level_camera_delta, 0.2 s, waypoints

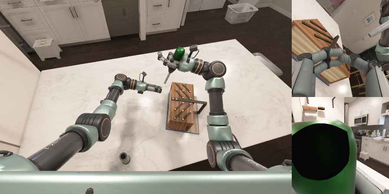R 54 339 440, -95 -15 27, 28 -2 96, 0, tips 0 6 136, 12 -31 60, -12 -31 61. L 90 576 431, 98 16 -12, 4 -73 -68, 0, tips 0 5 129, 12 -4 130, -12 -4 130. Base. Head 0 56. Camera 785, 0 83 56, 100 0 0

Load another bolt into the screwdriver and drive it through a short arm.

R495516494503496498500t500509496i498542461m502542459 L501498500t500496498i500502499m500502499 B500500500 E500500
